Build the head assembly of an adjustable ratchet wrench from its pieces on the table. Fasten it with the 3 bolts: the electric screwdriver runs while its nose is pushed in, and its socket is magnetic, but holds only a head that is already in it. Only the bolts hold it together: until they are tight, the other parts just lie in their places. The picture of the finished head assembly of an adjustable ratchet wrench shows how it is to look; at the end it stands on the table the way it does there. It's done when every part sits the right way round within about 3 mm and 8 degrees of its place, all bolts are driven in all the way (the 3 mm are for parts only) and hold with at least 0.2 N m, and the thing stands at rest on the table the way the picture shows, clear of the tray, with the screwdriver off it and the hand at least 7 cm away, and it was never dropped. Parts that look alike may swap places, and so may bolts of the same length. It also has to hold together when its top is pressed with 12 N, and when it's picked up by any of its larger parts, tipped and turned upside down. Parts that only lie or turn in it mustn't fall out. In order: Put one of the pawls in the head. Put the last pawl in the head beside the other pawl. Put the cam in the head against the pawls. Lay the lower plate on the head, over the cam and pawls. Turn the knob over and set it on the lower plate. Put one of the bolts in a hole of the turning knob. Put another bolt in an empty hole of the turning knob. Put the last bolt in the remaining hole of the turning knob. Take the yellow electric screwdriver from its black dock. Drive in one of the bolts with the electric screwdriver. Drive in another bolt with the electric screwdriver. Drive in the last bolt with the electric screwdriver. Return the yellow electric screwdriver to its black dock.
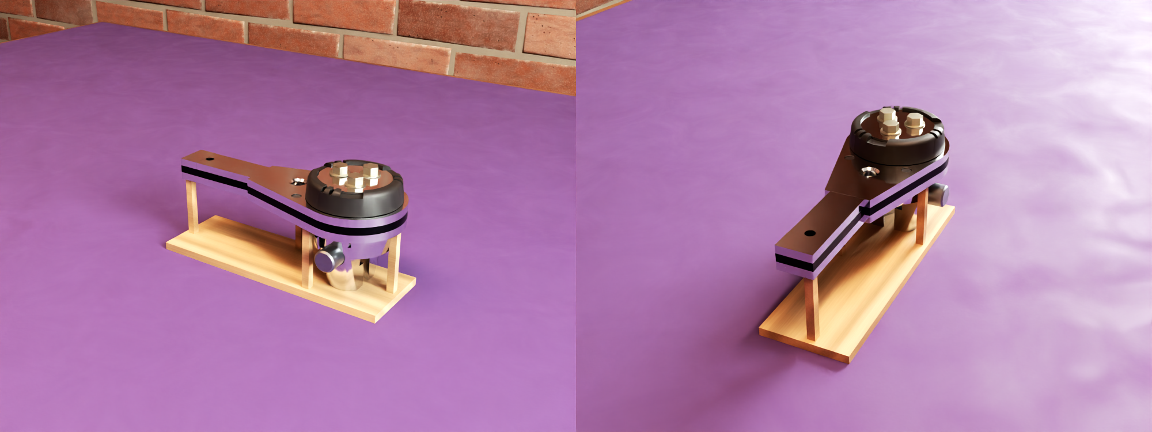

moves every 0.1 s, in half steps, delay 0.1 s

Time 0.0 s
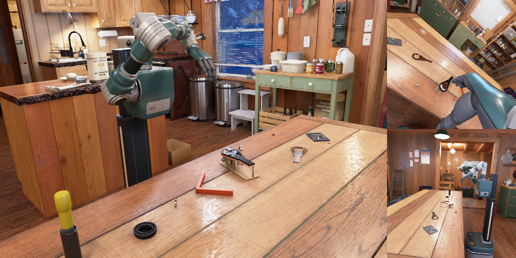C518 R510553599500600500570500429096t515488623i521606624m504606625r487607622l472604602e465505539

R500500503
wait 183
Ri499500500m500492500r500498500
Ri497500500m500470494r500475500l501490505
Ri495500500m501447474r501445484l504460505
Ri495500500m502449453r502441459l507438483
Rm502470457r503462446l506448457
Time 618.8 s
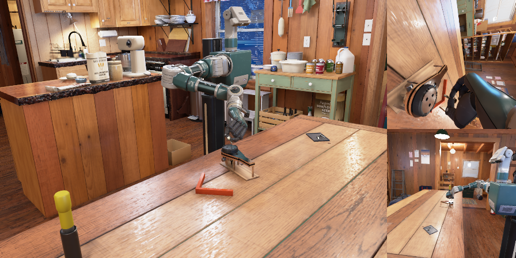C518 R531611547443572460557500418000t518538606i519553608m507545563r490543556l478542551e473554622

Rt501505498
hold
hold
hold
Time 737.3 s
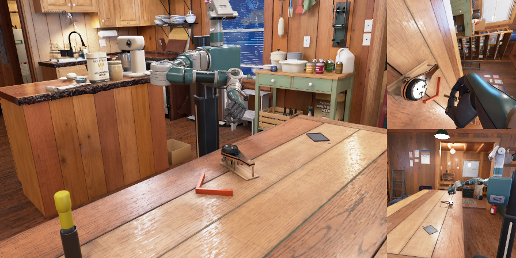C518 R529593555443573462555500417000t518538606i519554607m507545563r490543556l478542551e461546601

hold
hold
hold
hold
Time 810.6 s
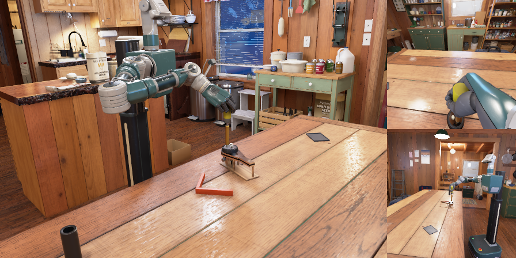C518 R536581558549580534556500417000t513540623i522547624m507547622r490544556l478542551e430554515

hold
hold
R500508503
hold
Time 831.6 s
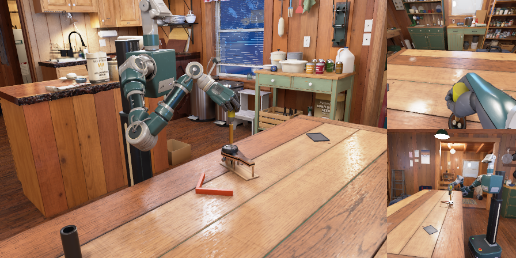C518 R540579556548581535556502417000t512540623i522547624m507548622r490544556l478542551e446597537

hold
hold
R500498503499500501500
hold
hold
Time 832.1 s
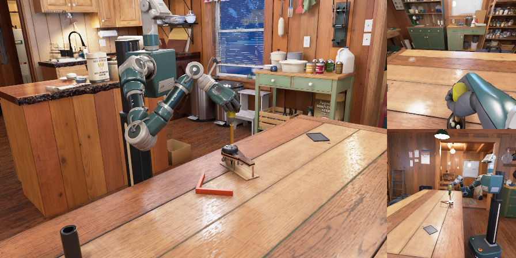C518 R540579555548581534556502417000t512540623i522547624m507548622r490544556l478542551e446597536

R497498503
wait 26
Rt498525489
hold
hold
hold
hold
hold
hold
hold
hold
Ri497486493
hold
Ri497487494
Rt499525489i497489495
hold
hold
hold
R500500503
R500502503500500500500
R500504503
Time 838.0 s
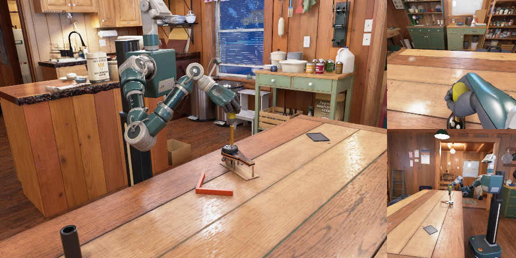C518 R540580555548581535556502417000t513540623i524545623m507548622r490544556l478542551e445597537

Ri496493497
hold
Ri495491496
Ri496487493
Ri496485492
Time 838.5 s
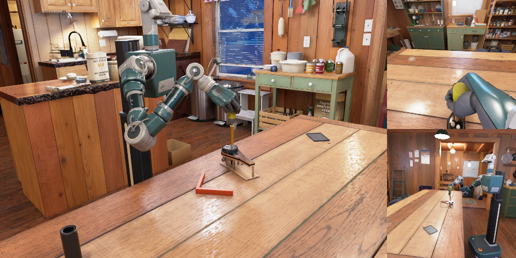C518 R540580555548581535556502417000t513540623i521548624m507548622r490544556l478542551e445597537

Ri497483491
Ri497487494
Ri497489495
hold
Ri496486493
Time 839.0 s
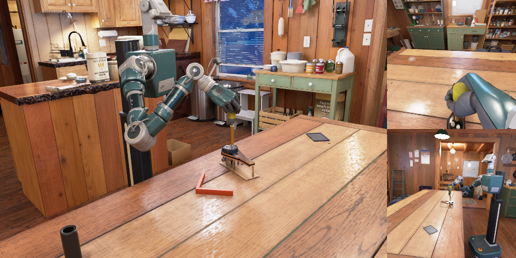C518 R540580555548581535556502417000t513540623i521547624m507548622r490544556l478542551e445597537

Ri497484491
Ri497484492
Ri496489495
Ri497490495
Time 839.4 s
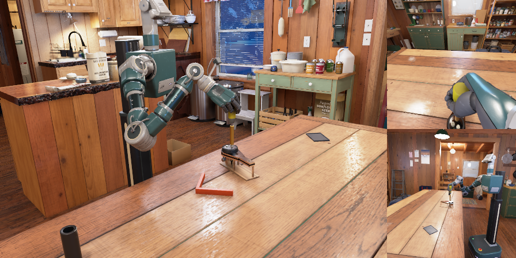C518 R540580555548581535556502417000t513540623i523545623m507548622r490544556l478542551e445597537

Ri496490495
Rt500525489i496492496
Ri497487493
hold
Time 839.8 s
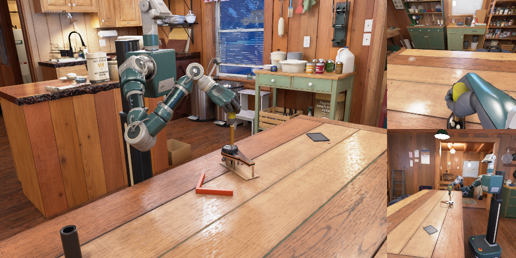C518 R540580555548581535556502417000t513540623i523546623m508548622r490544556l478542551e445597537

Ri496489495
R500504503i497489495
R500508503
R497510503
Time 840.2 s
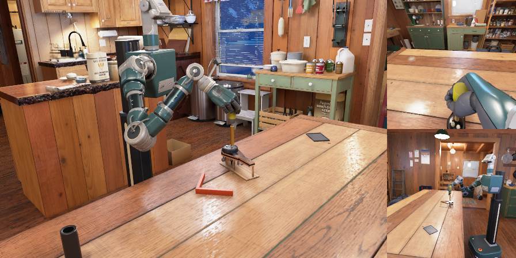C518 R540581555548581535556502417000t513540623i522547624m508548622r490544555l478542551e445597537

R497512503i496486493
R500510503
Ri496487493
Ri496489495
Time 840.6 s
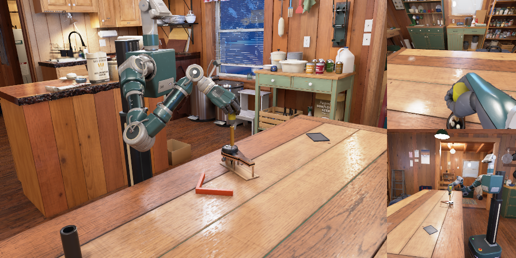C518 R540582555548581534556501417000t513540623i523545623m508548622r490544555l478542551e444598537

R498508504i496491496
hold
R501508504i496487493
R500504503t500524489i497482490
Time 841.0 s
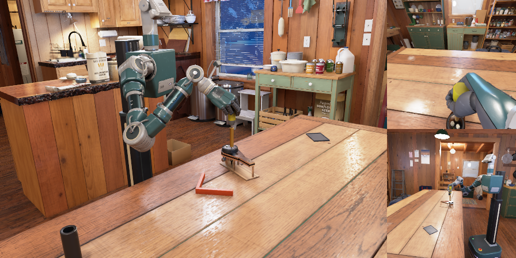C518 R540583555548581534556502417000t513540623i520548624m507548622r490544555l478542551e444598537

hold
R498506504t500525489i497488494
Ri497490495
R500508503
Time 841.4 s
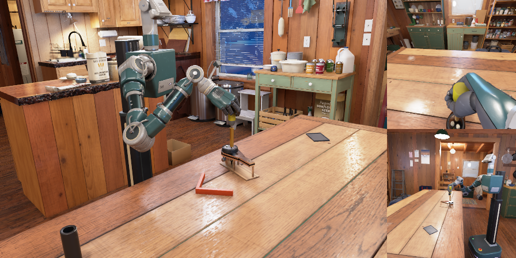C518 R540583555548581534556502417000t513540623i522546623m508548622r490544555l478542551e444598537

Ri497487494
Ri497484492m497490494
R498508504i497484492
Ri496486493
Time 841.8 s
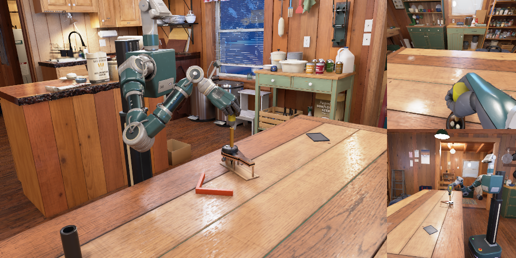C518 R540583555548581534556502417000t513540623i522546624m508548622r490544555l478542551e443598537

R500508503i496487494
Ri496488494
Ri496489495
R501508504
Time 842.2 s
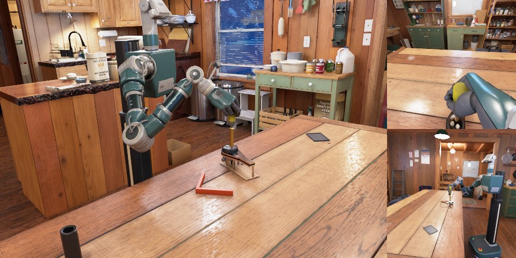C518 R540584555548581534556502417000t513540623i522547624m508548622r490544555l478542550e443598537

Ri496485492
R498508504i498480489
R498508504i498482490
Ri497488494
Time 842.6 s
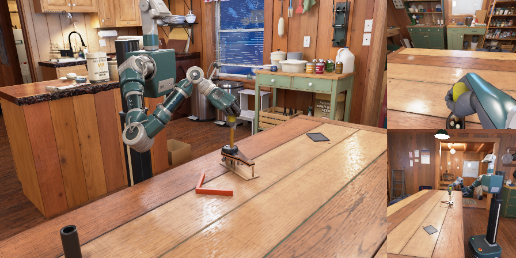C518 R540584555548581534556502417000t513540623i522545623m508548622r490544555l478542550e443599538

R501508504i497490495
hold
R498508504i497486493
R498508504i497484492
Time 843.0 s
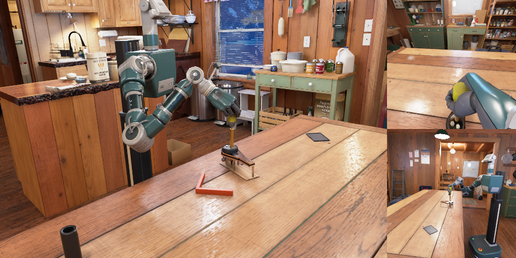C518 R540584555548581534556502417000t513540623i521547624m508548622r490544555l478542550e443599538

hold
R501508504i497487493
Ri496489494
R500508503
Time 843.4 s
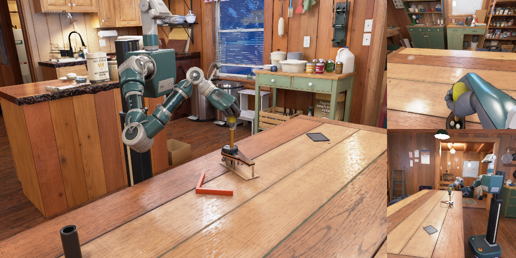C518 R540585555548581534556502417000t513540623i523545623m508548622r490544555l478542550e443599538

hold
R500508503i496493497
Ri496494498
R500508503i496492497
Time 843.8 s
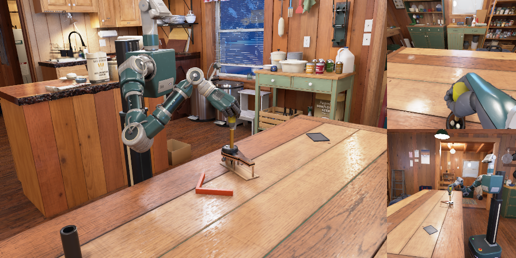C518 R540585555547581534557502418000t513540623i523548624m508548622r490544555l478542551e442599538

Ri495486493
Rt499524489
R500508503i494486493
Rt500525489i495490495
R500508503
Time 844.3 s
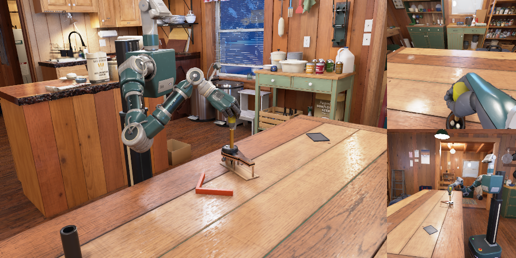C518 R540585555548581534556502417000t514541623i525546623m508548622r490544555l478542550e442599538

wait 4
Re536574587
hold
hold
R500504503t501525489
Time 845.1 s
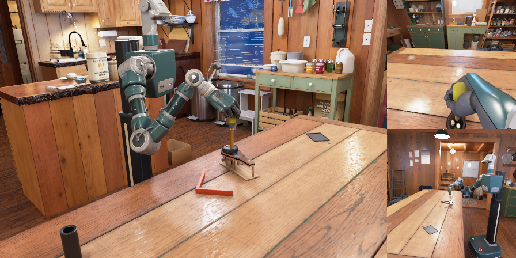C518 R540585555547581534557502418000t513540623i525546623m507548622r490544556l478542551e448608548

R500502503
R503494503
R501488504
R500482503
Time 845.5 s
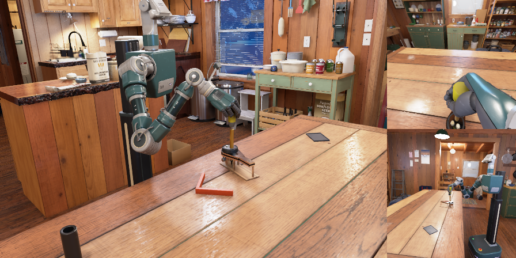C518 R540584555547581534556502417000t514541623i525546623m508548622r490544556l478542551e449607548

R497472503i495489495
R496470504
R497472506t501524489i495486493
R498470504i498480490
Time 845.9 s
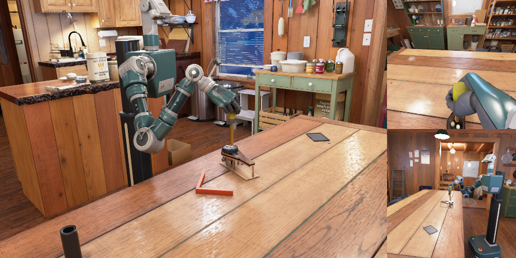C518 R540580555548581535556502417000t513540623i518548624m507548622r489544555l478542551e453605547

R498472504
R499478501i496486493
R499484501t501525489i496488494
Ri496487494
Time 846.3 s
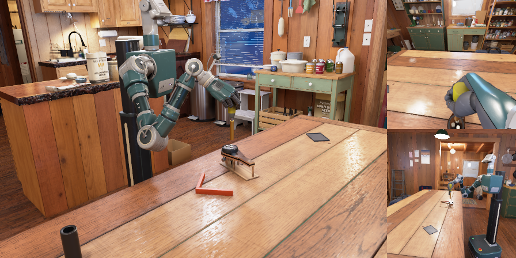C518 R540575555548581535556502417000t514540623i523547624m507548622r490544555l478542551e456603545

Ri496485492
Ri496483491
hold
Ri496487493
Ri496488494
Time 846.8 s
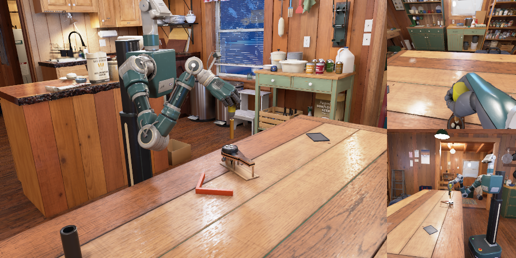C518 R540574555548581535556502417000t514540623i523546623m507548622r490544555l478542551e456603545

hold
Ri496487494
Ri496485493
hold
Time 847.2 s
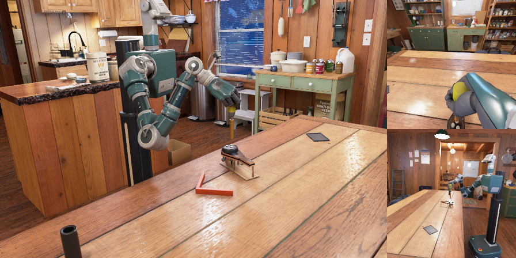C518 R540574555548581535556502417000t514540623i523547624m507548622r490544555l478542551e456603545

Ri495485492
Ri495486493
hold
Ri495489495
Ri495490495
Ri494491496
Ri495487494
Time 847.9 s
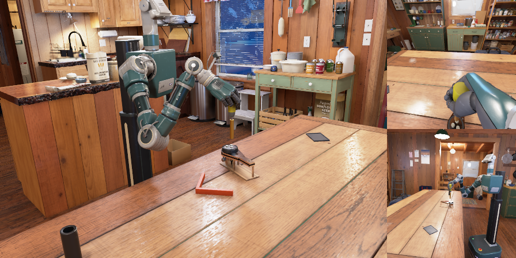C518 R540574555548581535556502417000t513540623i520549624m507548622r490544555l478542551e456603545

Rt501524489i497480489
Ri498480489
Ri496482490
Rt501525489i496487493
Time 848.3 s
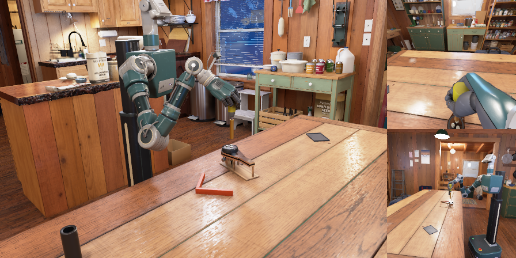C518 R540574555548581535556502417000t513540623i523545623m507548622r490544555l478542551e456603545

Ri496488494
Ri496489495
hold
hold
Ri495486493
hold
hold
hold
hold
Ri496485492
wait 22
Ri496486493
Rt500525489
hold
Ri496489495
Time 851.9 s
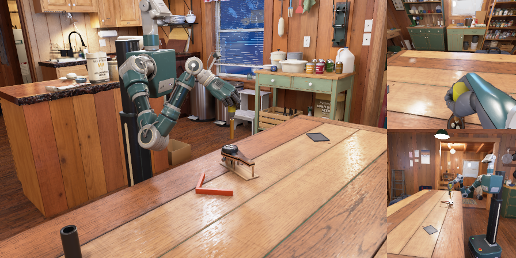C518 R540574555548581535556502417000t513540623i524545623m508548622r490544555l478542551e456603545

Rm497489494
Ri496488494
Rt501525489i496483492
Ri496483491
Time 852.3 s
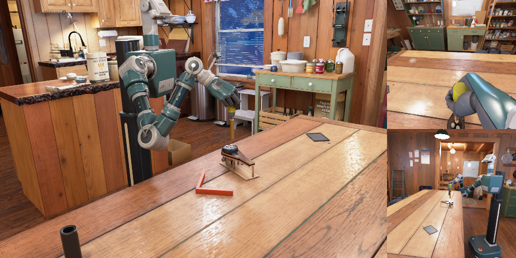C518 R540574555548581535556502417000t513540623i522547624m507548623r489544555l478542551e456603545

Ri496485493
Ri495487494
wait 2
Ri494487493
Ri493487494
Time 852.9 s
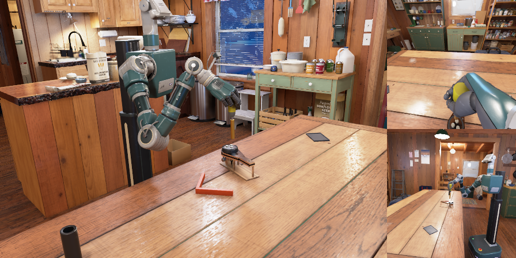C518 R540574555548581535556502417000t514540623i526548625m507548623r489544555l478542550e456603545

Ri495487493
Ri495485492
Ri494487493
Ri496487494
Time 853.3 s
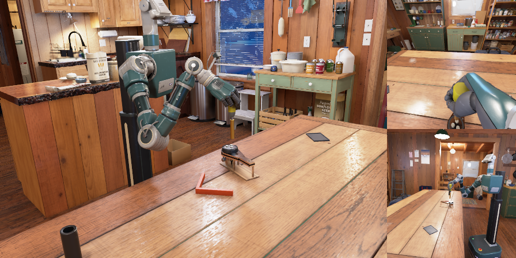C518 R540574555548581535556502417000t513540623i523545623m507548623r490544555l478542550e456603545

Ri495489495
hold
Rt501525489i495486492
Ri494488494
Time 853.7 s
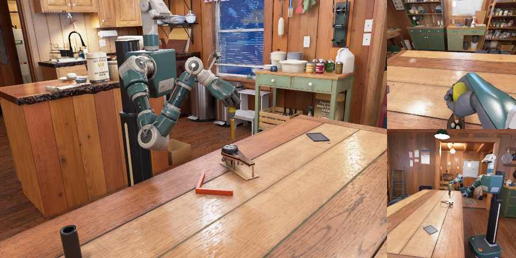C518 R540574555548581535556502417000t514540623i525546624m507548623r489544555l478542550e456603545

Rt502525489
Ri496488494
Ri495487493
Ri495486493
Ri496485492
Ri496487493
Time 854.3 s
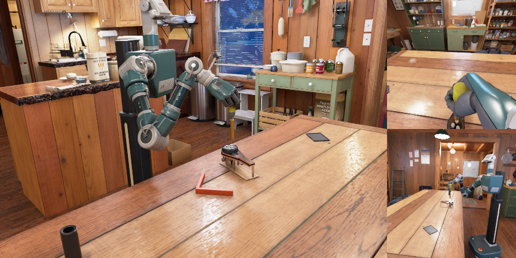C518 R540574555548581535556502417000t513540623i523546624m507548623r490544555l478542550e456603545

hold
hold
Ri496486493
hold
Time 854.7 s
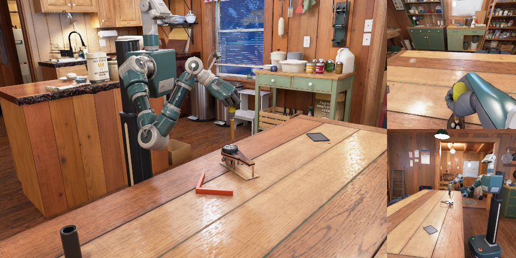C518 R540574555548581535556502417000t513540623i522546623m507548623r490544555l478542550e456603545

hold
Ri496487493
hold
hold
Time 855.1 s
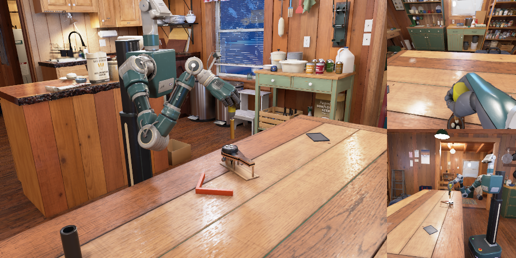C518 R540574555548581535556502417000t513540623i522546623m507548623r490544555l478542550e456603545

Ri496486493
hold
hold
R500496500500498500500
R499494493
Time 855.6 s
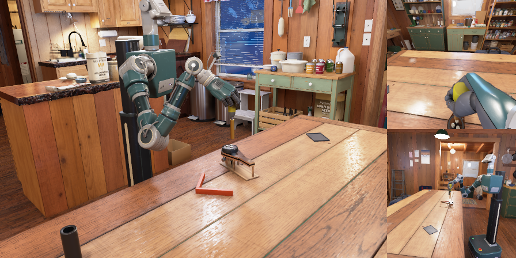C518 R540574555548581535556502417000t513540623i523546624m507548623r490544555l478542550e456602545

R498490480500494500500
R495482463499490501500
R493474446499484501500
R495468431499480501500
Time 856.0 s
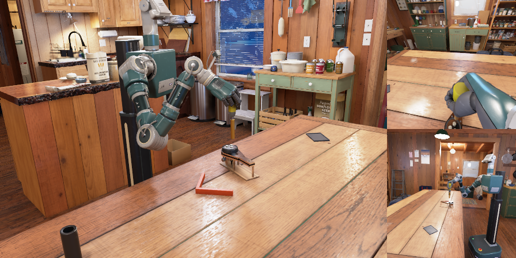C518 R539572549545581537561502421000t513540623i523546624m507548623r490544555l478542550e454600542

R495464422500478500500
R492460416499478499500
R491462421497478500500
R493468432499482501500
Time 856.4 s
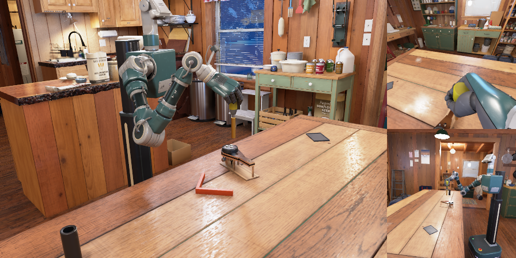C518 R538565532538581544573502432000t513540623i523546624m507548623r490544555l478542550e453591534

R496476449499486501500
R497484467499492499500
R498490486499496499500
R497494497
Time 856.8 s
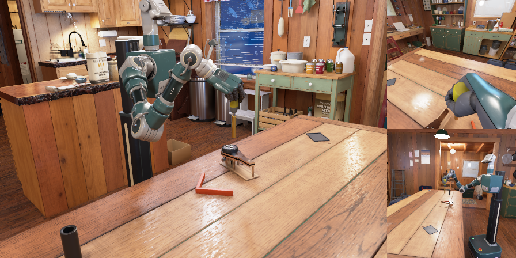C518 R537561522534581547579502439000t513540623i523546624m507548623r490544555l478542550e453587531

R499496501
hold
hold
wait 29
B500497499
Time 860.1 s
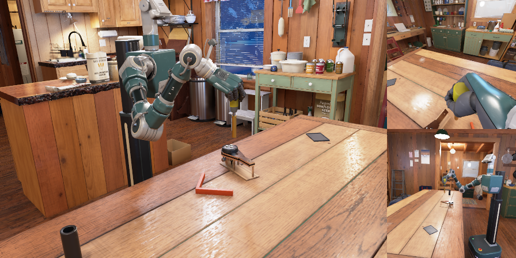C518 R537560521534582547580502440000t513540623i523546624m507548623r490544555l478542550e453586531

B500492497
B499486494
B499480491
B498475489
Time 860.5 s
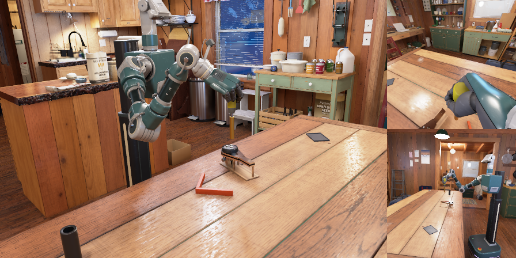C518 R532560515534582547579502438000t513540623i523546624m507548623r490544555l478542550e449586526

B498470488
B498466486
B498461484
B497458482
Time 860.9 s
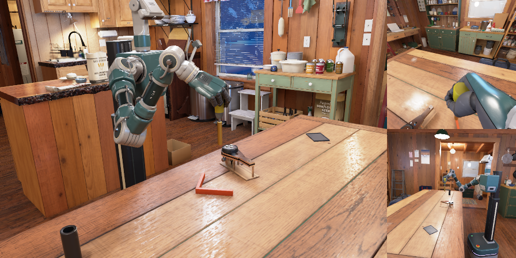C518 R519560499536582545576502435000t513540623i523546624m507548623r490544555l478542550e436586513

B497454481
B496452479
B496450478
Rt503525489 B496448478
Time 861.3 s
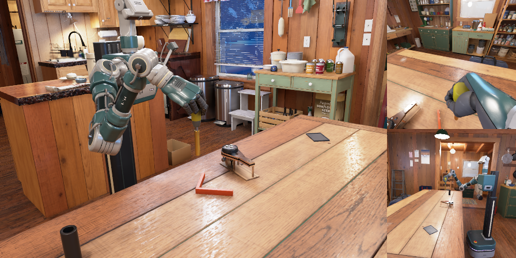C518 R499561477539581543572502430000t513540623i523546624m507548623r490544555l478542550e417586496

B497447478
B497446477
B496447477
B496447478
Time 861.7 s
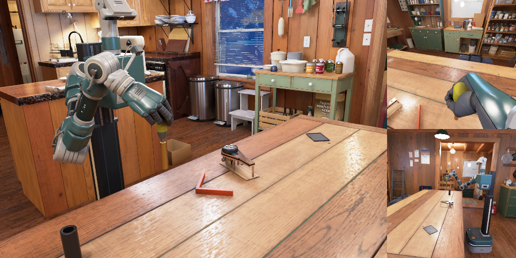C518 R475561453542581540567502426000t513540623i523546624m507548623r490544555l478542550e395586478

B496449479
B497451479
B497454480
B497457482
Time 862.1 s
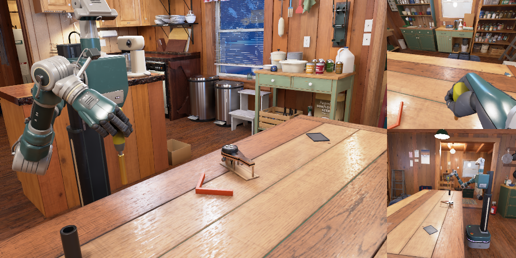C518 R452560433544581537562502422000t513540623i523546624m507548623r490544555l478542550e373586463

B497461483
B498465485
B498469487
B498474489
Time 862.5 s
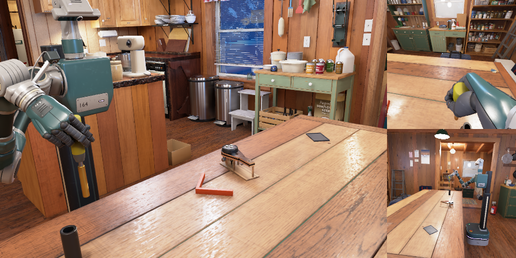C518 R434560420546581535559502419000t513540623i523546624m507548623r490544555l478542550e357586453

B499479491
B499484493
B499490496
hold
